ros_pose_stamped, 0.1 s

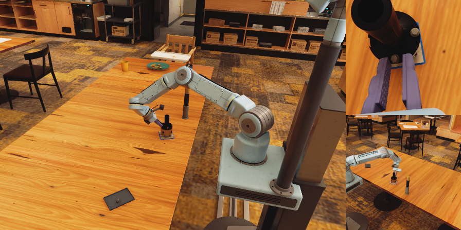R 543 -249 85, -65 -26 -71, -41 91 4, 17. Base. Camera 219 992 881, 17 -85 -49, -97 -22 4
pose: {position: {x: 0.5432, y: -0.2488, z: 0.0853}, orientation: {x: 0.200, y: -0.904, z: 0.061, w: 0.373}}
gripper: {position: 0.0166}
base: {forward: 0.0000, left: 0.0000, turn_left: 0.000}

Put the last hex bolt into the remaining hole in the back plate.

pose: {position: {x: 0.5436, y: -0.2485, z: 0.0868}, orientation: {x: 0.198, y: -0.905, z: 0.059, w: 0.371}}
